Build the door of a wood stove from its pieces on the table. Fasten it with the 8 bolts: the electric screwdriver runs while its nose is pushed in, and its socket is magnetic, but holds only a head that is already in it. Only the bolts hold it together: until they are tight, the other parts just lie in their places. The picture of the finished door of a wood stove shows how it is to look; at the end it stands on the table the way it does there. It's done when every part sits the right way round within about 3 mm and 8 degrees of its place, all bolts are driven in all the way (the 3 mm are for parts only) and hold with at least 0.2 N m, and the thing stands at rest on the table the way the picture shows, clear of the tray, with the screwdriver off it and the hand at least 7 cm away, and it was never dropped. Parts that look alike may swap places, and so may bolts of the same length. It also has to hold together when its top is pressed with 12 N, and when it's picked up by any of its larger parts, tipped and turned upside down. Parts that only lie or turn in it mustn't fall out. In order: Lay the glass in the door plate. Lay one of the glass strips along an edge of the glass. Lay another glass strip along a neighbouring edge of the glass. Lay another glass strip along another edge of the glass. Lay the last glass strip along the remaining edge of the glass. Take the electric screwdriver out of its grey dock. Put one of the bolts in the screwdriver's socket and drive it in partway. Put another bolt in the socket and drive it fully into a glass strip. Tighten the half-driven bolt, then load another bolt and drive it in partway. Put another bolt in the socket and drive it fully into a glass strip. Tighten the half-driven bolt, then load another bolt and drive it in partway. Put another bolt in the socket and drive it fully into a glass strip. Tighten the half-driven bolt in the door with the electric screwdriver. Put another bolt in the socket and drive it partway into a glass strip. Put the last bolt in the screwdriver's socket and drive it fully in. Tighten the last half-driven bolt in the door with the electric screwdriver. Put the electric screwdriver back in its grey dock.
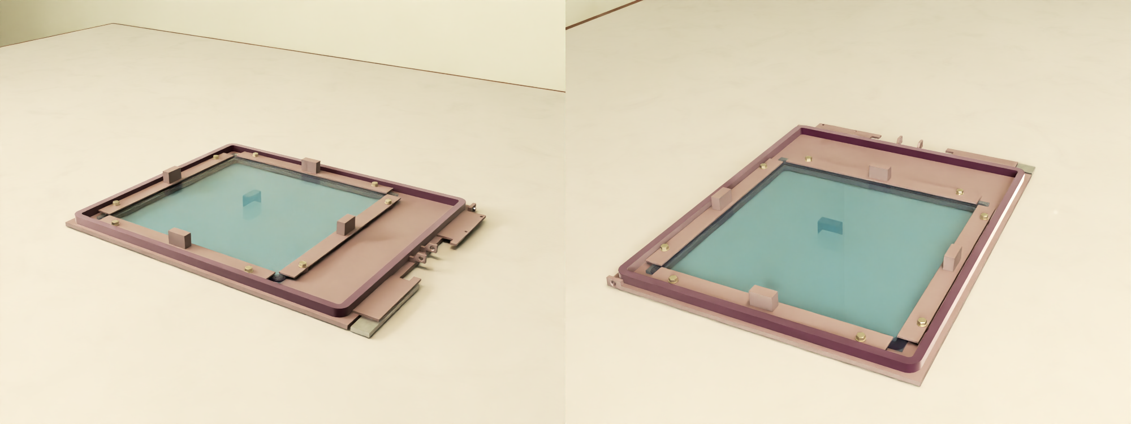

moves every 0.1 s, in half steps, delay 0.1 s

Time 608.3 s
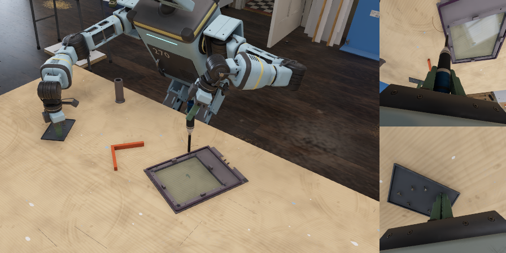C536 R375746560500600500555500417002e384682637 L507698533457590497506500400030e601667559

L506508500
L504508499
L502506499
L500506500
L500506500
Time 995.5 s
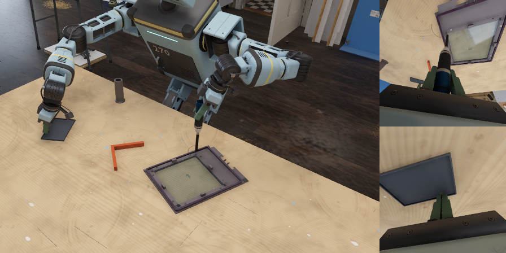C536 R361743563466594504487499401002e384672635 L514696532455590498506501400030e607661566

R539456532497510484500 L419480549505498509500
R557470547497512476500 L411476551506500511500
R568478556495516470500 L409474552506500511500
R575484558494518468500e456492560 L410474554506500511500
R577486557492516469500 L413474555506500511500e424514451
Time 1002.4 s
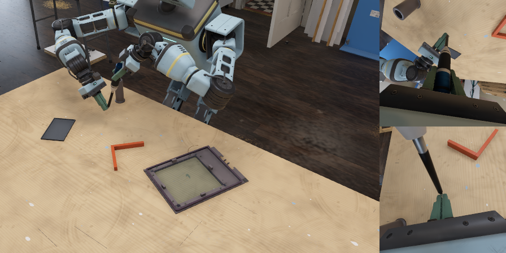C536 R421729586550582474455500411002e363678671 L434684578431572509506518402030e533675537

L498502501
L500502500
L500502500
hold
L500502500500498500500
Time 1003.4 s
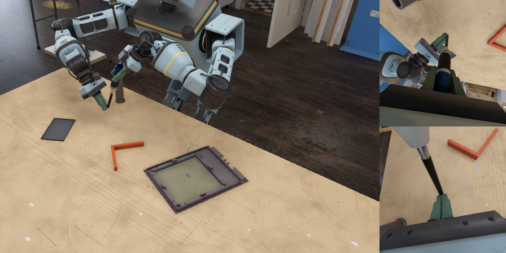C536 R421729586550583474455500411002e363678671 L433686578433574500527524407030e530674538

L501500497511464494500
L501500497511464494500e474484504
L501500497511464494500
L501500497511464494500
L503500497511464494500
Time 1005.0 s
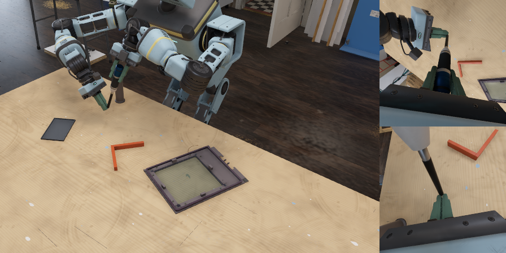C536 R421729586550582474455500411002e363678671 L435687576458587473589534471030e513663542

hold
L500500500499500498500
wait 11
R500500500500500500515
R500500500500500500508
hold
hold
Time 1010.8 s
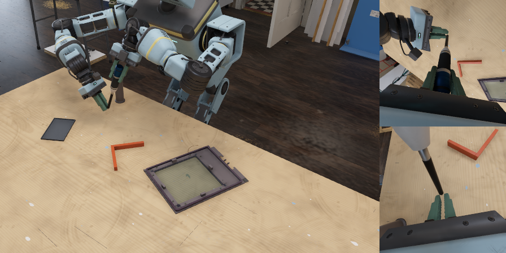C536 R421729586550582474455500411009e363678671 L435687576459587472590533470030e512663542

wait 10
R495500504 L504494499
R480502510 L513478494500502500500
R461502523501500502500 L524466484500504500500e529478491
R441496538504500507500 L545472465499512498500
R428488550507500517500 L567488447496522495500
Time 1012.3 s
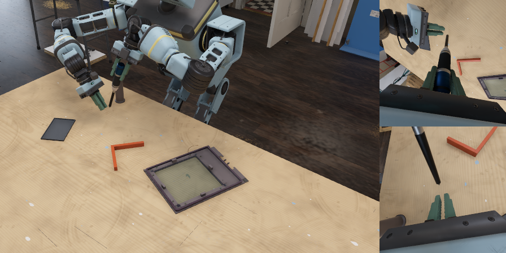C536 R417729589550583474455500411009e362678675 L438683574459587473589533469030e515661541

R427478561513500529500 L581502437496526493500
R429470569520500538500e488448533 L583506436494528494500
R433468567521500540500 L584508435494528494500e622516493
R440468563520500538500 L584508435494528494500
R448470554517500532500 L584504435494528494500
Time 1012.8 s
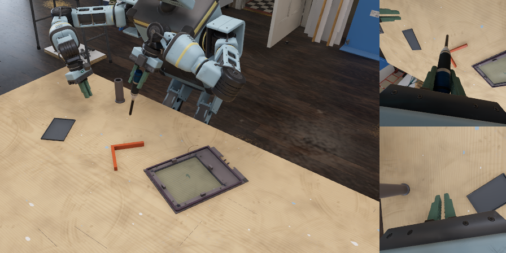C536 R400725603530594484455499411009e359667686 L456683560458588479582527450030e544665536

R456480547515500527500 L584510435494528494500
R465482536513500521500 L582506434494528495500
R473484527512500517500 L584506435494530495500
R481488519506500513500 L586508435492530494500
R487494512504500507500 L584508435490528495500
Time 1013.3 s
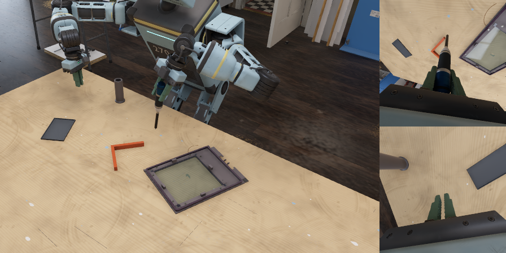C536 R388718616505600497455500411009e359661690 L478685543458589486567520429030e575667542

R494498506503500503500 L583508436492528496500
L583508438492528496500
L583508436491528497500
L584508435491530497500
L584506435491530499500
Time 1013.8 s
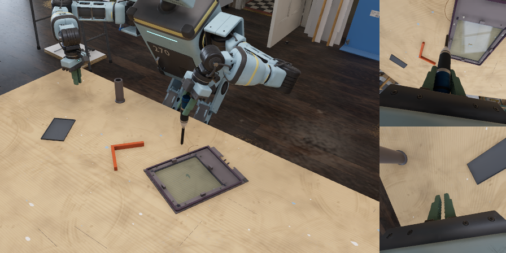C536 R385717618500600500455500411009e359660691 L501688526458590491546512412030e594666554

L584506435491528499500
L583506436491528499500
L577506440491526499500
L569506447493524498500
L559508456493520498500
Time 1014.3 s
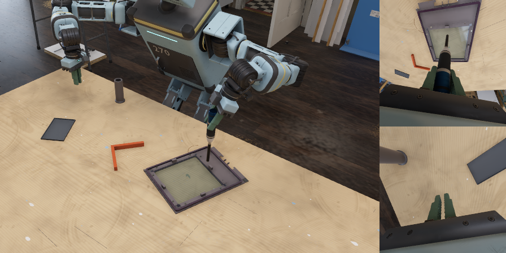C536 R385717618500600500455500411009e359660691 L526690507456590495519504402030e602663561

L542518468496514499500
L527526479496510499500
L513526489
L505520496
hold
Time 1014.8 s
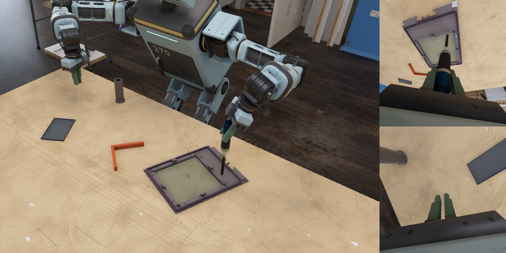C536 R385717618500600500455500411009e359660691 L536695498456590497506500400030e603663562

L499502503
hold
hold
hold
hold
hold
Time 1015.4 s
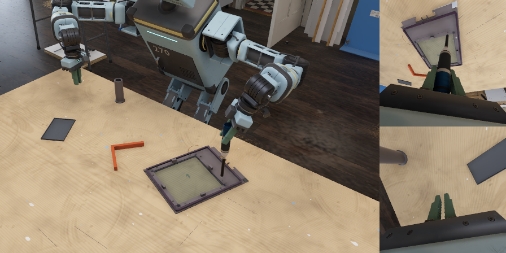C536 R385717618500600500455500411009e359660691 L536697499456590497507500400030e603663562

hold
hold
hold
hold
hold
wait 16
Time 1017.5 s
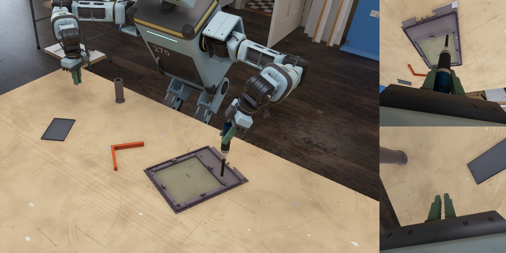C536 R385717618500600500455500411009e359660691 L536697499456590497507500400030e603663562

hold
hold
hold
hold
hold
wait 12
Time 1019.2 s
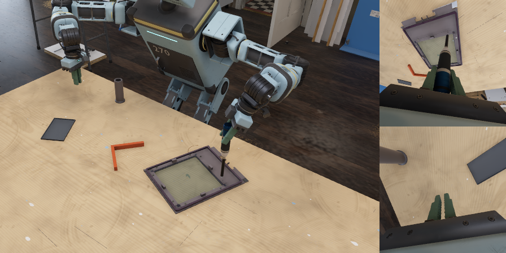C536 R385717618500600500455500411009e359660691 L536697499456590497507500400030e603663562

hold
hold
hold
hold
hold
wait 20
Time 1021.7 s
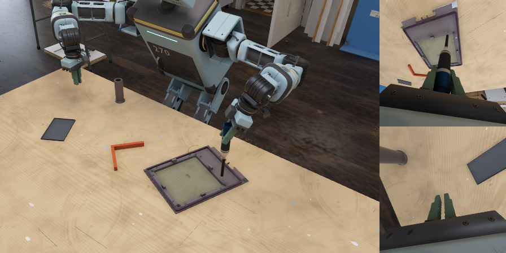C536 R385717618500600500455500411009e359660691 L536697499456590497507500400030e603663562

hold
hold
hold
hold
hold
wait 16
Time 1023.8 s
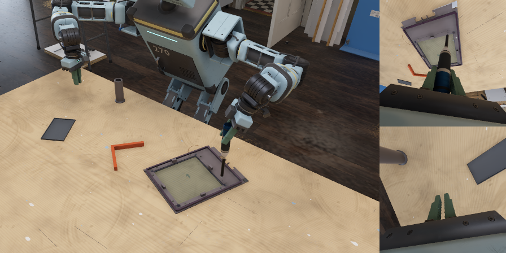C536 R385717618500600500455500411009e359660691 L536697499456590497507500400030e603663562

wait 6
L502500499
L503504501
L504508501
L505508503
L505506503
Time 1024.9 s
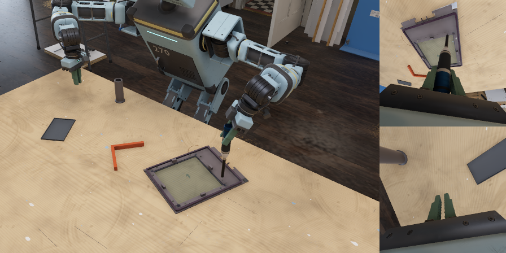C536 R385717618500600500455500411009e359660691 L537698499456590497507500400030e604663562

L503506503
L503506501
L502504499
L502502499
L500502500
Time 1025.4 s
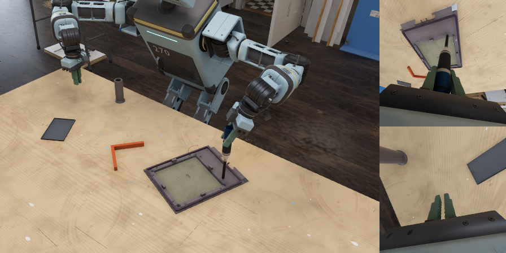C536 R385717618500600500455500411009e359660691 L537700499456590497507500400030e605663563

hold
L500502500
L500502500
L500502500
hold
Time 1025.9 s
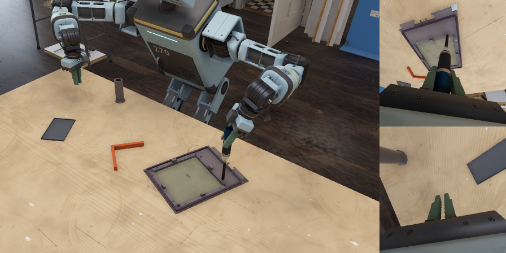C536 R385717618500600500455500411009e359660691 L537701499456590497507500400030e605663563

L500502500
hold
L500502500
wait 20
L500504500
L500508500
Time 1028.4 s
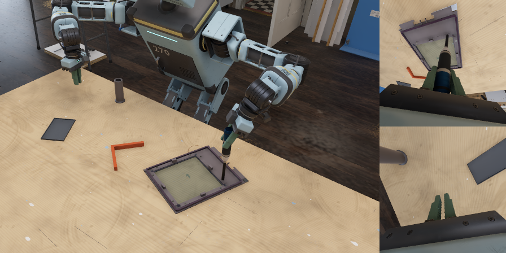C536 R385717618500600500455500411009e359660691 L537702499456590497507500400030e605663563

L500510500
L500512500
hold
L500510500
hold
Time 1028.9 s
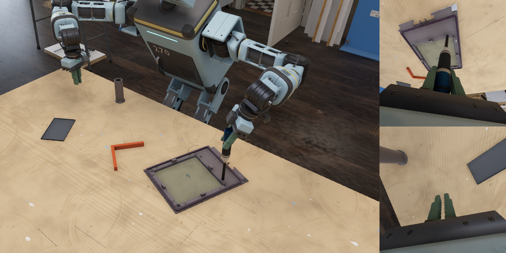C536 R385717618500600500455500411009e359660691 L537702499456590497507500400030e605663563

L500510500
hold
L499510498
hold
hold
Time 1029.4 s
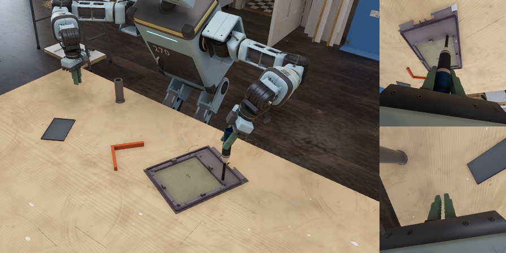C536 R385717618500600500455500411009e359660691 L537703499456590497507500400030e605663563

L500510500
hold
hold
hold
L499512498
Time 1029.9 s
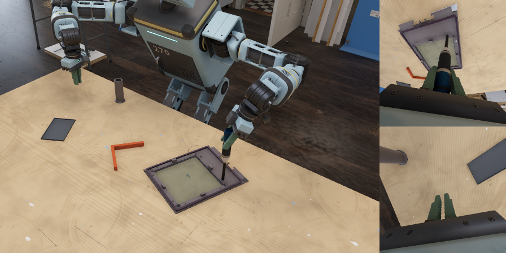C536 R385717618500600500455500411009e359660691 L537703499456590497507499400030e605663563

hold
hold
hold
L498510501
hold
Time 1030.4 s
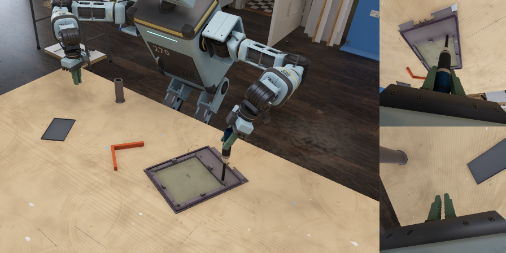C536 R385717618500600500455500411009e359660691 L537703499456590497507500400030e605663563

L500510500
hold
hold
hold
L499512498
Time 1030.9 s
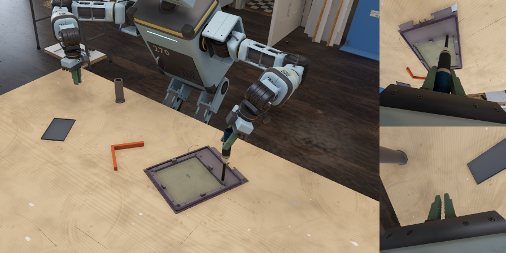C536 R385717618500600500455500411009e359660691 L537703499456590497507499400030e605663564

hold
hold
hold
hold
hold
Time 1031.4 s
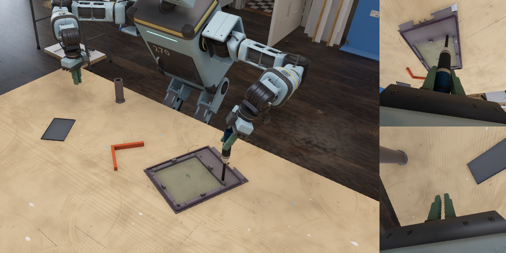C536 R385717618500600500455500411009e359660691 L537703499456590497507500400030e605663563

hold
hold
hold
hold
hold
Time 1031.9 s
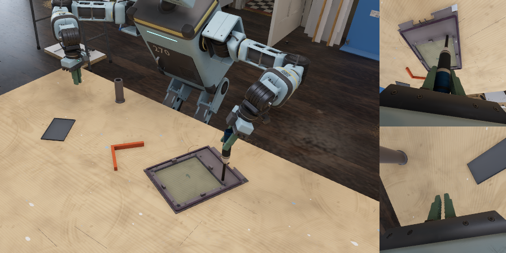C536 R385717618500600500455500411009e359660690 L537703499456590496508500400030e605663563

hold
hold
hold
hold
hold
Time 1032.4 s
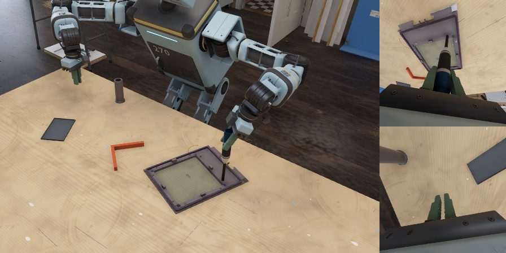C536 R385717618500600500455500411009e359660691 L537703499456590497507500400030e605663563

L500508500
L500500500
L500494500
L500490500
L500488500
L500482500
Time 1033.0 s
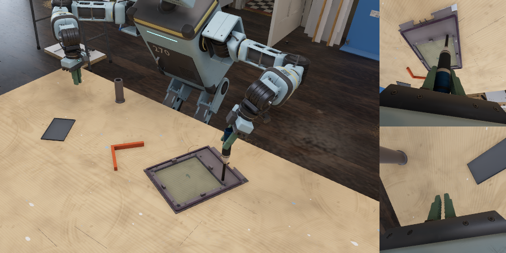C536 R385717618500600500455500411009e359660691 L537702499456590497507500400030e605663563

L500482500
hold
R500500500
hold
hold
hold
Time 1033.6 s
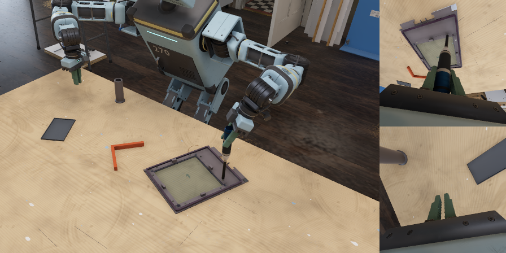C536 R385717618500600500455500411009e359660691 L537700499456590497507500400030e604663563

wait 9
L499492503
L495476510
L484468524
L469476548
L455488569
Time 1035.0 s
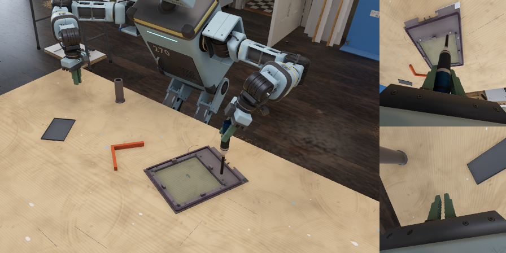C536 R385717618500600500455500411009e359660691 L535696502457590497507500400030e605663563

L450496579
L450500579
L453502571
L459502561503502501500
L468502550
